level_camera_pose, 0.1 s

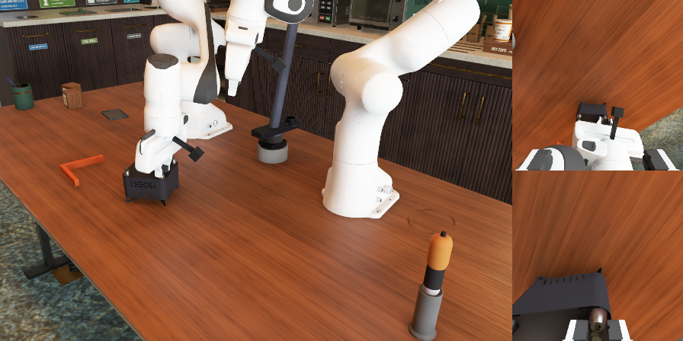R -233 503 1058, -9 100 3, -32 0 -95, 16. L -46 284 1070, -17 98 1, -8 0 -100, 80. Camera 1368, 1 43 90, 100 -1 0
R442626514491600503468500405016 L488571518483598501492500400080

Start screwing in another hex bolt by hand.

R442625515491600503474500403023
